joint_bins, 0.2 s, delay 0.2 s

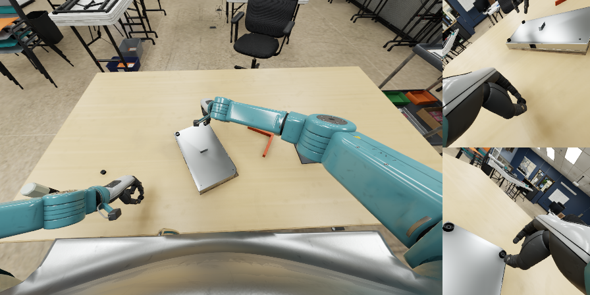R joints 69 4 -86 63 23 -45 66, 614 59 856, 16 16 -97, 94 27 20, 19, tips 15 23 124, 15 71 126, 7 43 74. L joints 50 84 -100 135 7 -42 90, 284 287 812, -13 -16 -98, -99 5 13, 6, tips 16 -31 124, 16 -61 126, 7 -44 67. Torso joints 327. Base. Head -1 58. Camera 131 -1 1368, 53 -1 -85, -2 -100 0

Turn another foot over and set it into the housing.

107 143 136 171 81 113 158 50 128 128 128 128 128 128 128 128 128 149 121 130 121 185 126 113 0 128 128 128 128 128 128 128 128 128 128 128 128 128 128 128
